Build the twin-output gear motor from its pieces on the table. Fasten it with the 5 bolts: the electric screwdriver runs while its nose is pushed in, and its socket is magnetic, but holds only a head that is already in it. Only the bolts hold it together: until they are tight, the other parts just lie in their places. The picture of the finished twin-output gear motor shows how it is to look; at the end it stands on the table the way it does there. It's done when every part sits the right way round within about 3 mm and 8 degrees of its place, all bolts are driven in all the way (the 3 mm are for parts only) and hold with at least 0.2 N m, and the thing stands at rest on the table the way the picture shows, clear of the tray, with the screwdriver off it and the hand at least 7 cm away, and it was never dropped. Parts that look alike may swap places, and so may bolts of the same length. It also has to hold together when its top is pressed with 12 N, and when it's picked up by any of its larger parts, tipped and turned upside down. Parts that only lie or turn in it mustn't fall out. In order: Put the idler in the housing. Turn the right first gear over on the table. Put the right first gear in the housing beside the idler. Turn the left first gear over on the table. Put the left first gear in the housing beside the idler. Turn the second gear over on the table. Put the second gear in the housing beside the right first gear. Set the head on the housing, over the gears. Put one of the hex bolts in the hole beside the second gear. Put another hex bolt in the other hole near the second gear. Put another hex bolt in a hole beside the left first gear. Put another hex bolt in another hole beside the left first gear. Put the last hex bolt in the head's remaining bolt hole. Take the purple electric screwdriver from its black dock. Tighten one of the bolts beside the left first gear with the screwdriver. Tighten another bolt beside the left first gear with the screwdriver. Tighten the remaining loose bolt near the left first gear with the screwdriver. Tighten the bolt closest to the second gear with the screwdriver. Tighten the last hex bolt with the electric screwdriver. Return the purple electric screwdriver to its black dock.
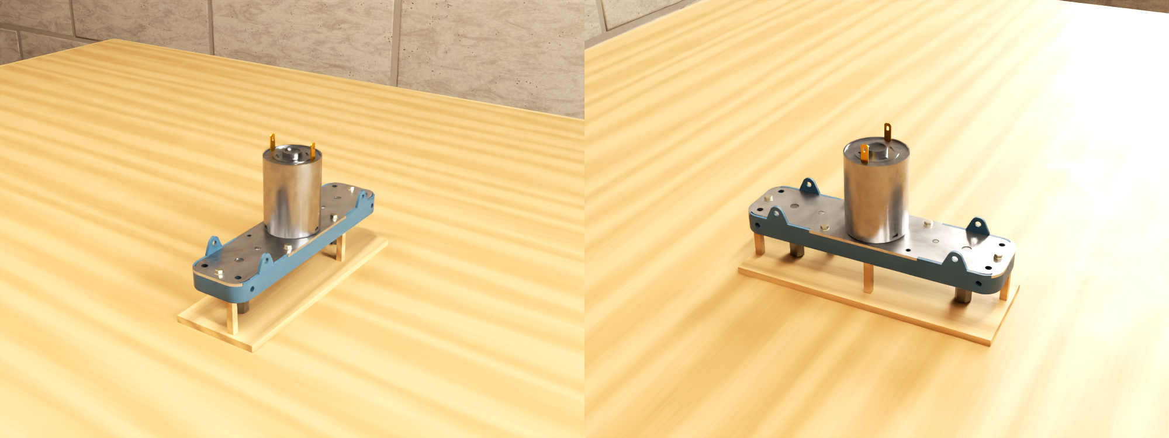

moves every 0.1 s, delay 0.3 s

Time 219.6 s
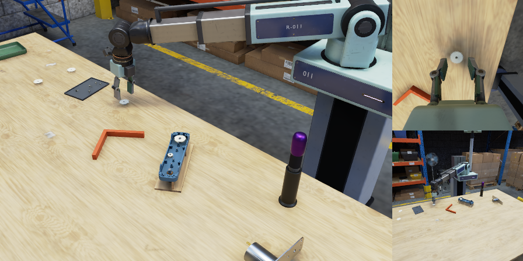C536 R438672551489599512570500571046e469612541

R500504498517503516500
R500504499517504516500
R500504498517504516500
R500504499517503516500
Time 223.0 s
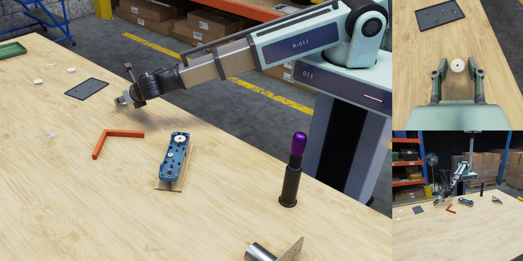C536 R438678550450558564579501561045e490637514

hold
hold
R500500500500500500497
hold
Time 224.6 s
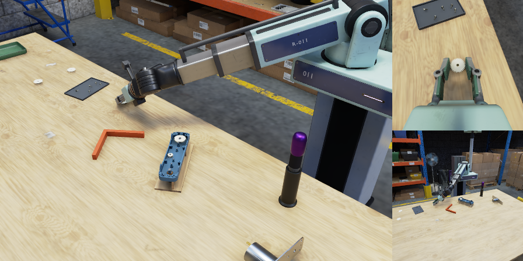C536 R437677550453565560579500561035e488633517

R498498502481500485500
R498498502481500485500
R498499502481500485500
R498499502482500485500
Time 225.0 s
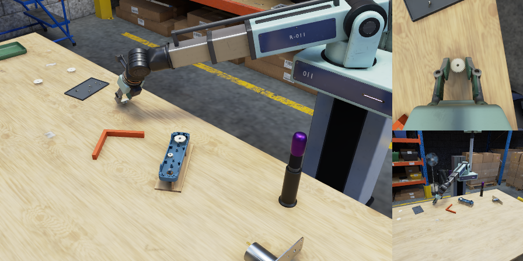C536 R437676551466583543579500562035e481623525

R498499502482500485500
R498499502482500485500
R498500502481500485500
R498501502481500485500
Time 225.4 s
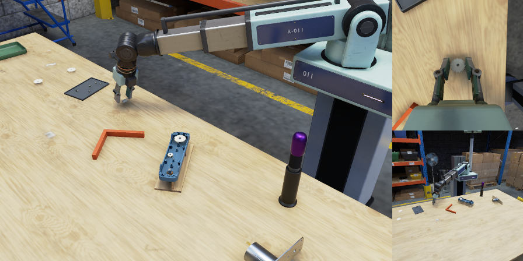C536 R436676552481595524579500561035e471617535

R498501502481500485500
R498501502481500486500
R498501502481500486500
R499502502482500485500
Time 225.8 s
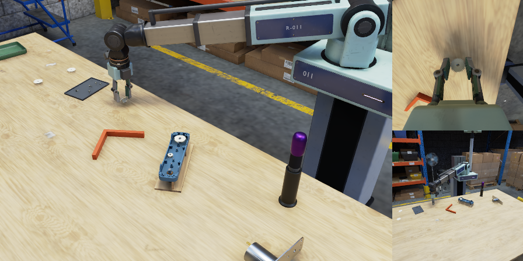C536 R436676552498600502579500561035e461615546

R499503501482500485500
R499504501484500487500
hold
hold
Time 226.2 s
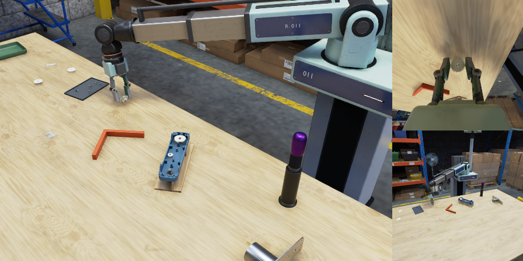C536 R435676553517596478579500562034e448619561

R500500500
hold
hold
hold
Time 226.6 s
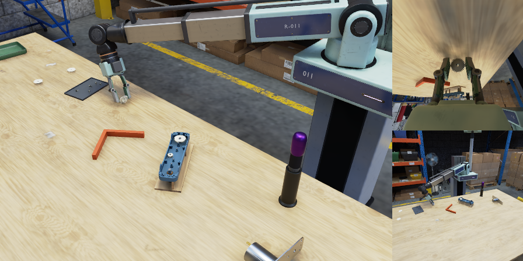C536 R435677553525591467579500562034e444621565

hold
R500501500
R500502500
hold
R500502500
R500500500
hold
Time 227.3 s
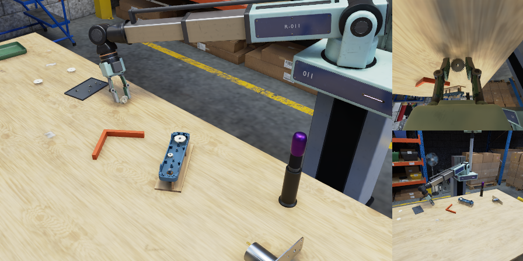C536 R435678553525591467579500562034e444622565

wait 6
R499501501499500500500
R498501502
R498501503500500500500
R497501504502500501500
R497501504504500503500
R497501504508500506500
R497501503512500509500
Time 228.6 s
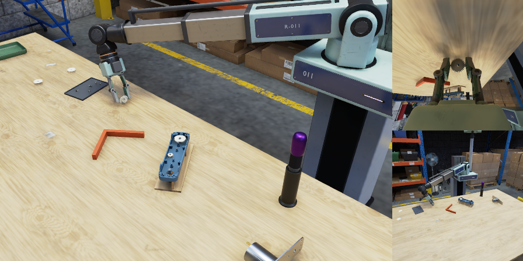C536 R435678554525591466579501562035e444622566

R498501503514500511500
R498502503515500512500
R498502503515500512500
R498503502515499512500
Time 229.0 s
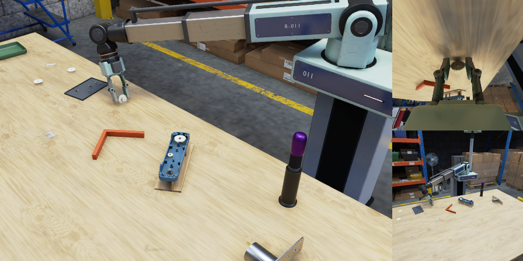C536 R433678555519595475579500561035e447619562

R498504502513499510500
R499505502510500508500
R499506501506500505500
R499506501
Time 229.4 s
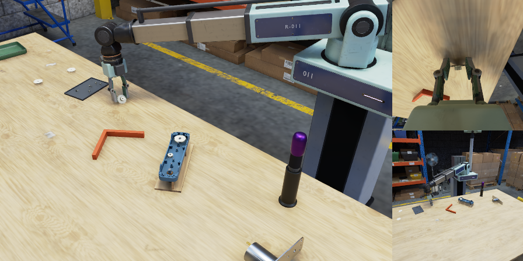C536 R433678556507599490579500562035e453618556

hold
hold
hold
hold
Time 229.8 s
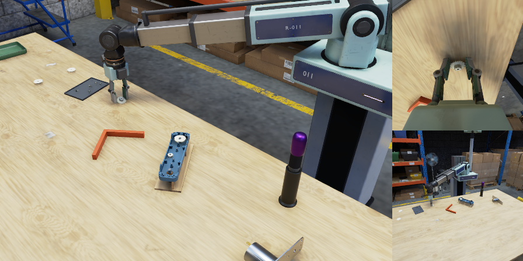C536 R432680557500600499579501562035e457619552

hold
hold
R500500500500500500515
R500500500500500500509
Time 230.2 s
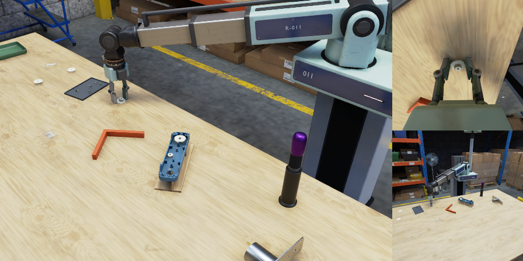C536 R432680557500600499579501562035e456619552

hold
R500499500
hold
hold
hold
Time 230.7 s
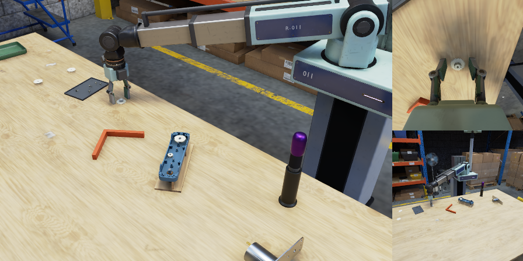C536 R432680557500600499579501562043e456619552

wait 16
R500500500501500501503
R501499500503501502503
R501499499506502504494
R501497499510502507500
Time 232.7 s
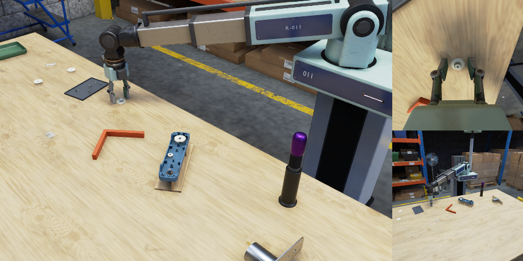C536 R432680557500600500579501562044e457619552

R501496499514503510488
R501495498516503511500
R501495498516504512497
R501494498516504512500
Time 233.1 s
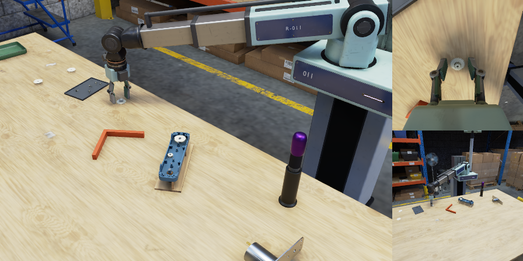C536 R432679556493599510580500560033e461618546

R501494498516504512496
R501494498517504511500
R501495498516503511497
R501497499515503510500
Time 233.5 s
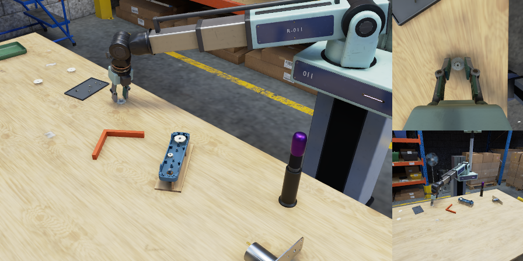C536 R433678556482595527583500556026e467619539

R501500499512502509500
R501503499508502506500
R501506499
hold
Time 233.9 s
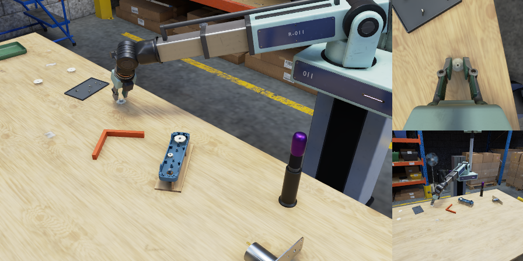C536 R433676555472585544585500553024e473622529

R500503500
hold
hold
hold
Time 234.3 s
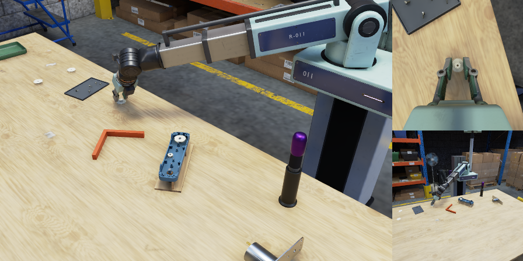C536 R433678555470582549586501552024e475625526

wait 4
R500501501500499500500
R500502501
R500503501
R500503500
R500503500
R500503500
